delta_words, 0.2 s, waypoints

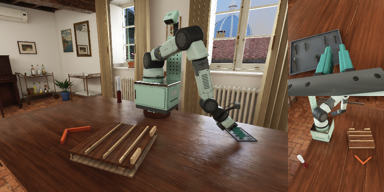R 474 374 701, 74 67 -8, -12 1 -99, 19. Camera 406, 0 24 97, 100 1 0

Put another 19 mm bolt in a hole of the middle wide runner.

R down 3 tipaway 0
